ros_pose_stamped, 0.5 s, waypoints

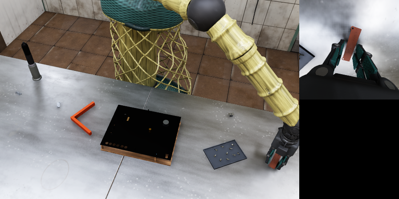R 917 -349 778, 0 0 -100, 100 7 0, 34. Base. Camera 935 -1127 1762, -45 52 -73, 76 65 0
pose: {position: {x: 0.9169, y: -0.3487, z: 0.7784}, orientation: {x: -0.681, y: -0.732, z: 0.000, w: 0.000}}
gripper: {position: 0.0338}
base: {forward: 0.0000, left: 0.0000, turn_left: 0.000}

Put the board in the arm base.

pose: {position: {x: 0.9174, y: -0.3486, z: 0.7809}, orientation: {x: -0.681, y: -0.732, z: 0.000, w: 0.000}}
gripper: {position: 0.0000}
